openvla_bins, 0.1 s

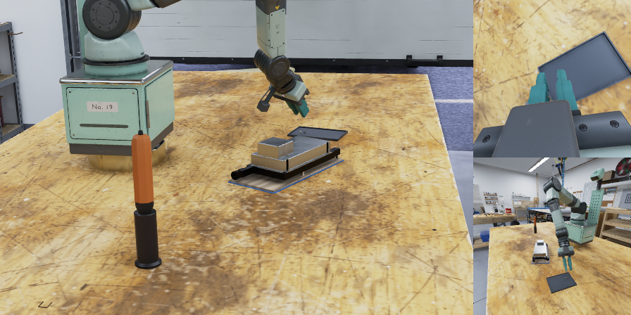R 181 -134 2087, 40 51 76, 74 31 -60, 16. Camera 570, -2 -95 -30

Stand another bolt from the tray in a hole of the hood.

127 128 128 129 125 118 36
